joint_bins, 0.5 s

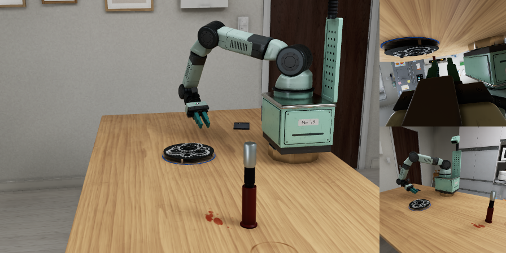R joints 36 70 -14 84 37 89 5, 326 -223 91, -21 84 -50, -97 -24 0, 24. Camera 613 1656 594, -11 -96 -26, -99 12 -2

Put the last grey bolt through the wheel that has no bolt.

122 109 111 141 79 92 84 65
